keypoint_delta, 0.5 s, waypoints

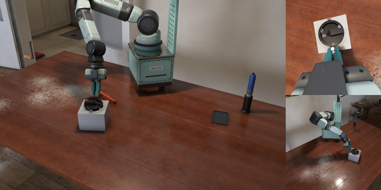R -223 696 1242, 0 88 -47, -100 3 5, 11. Camera 820, 0 49 87, 100 -1 0

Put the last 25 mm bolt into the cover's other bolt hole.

R501503500489500500511499499
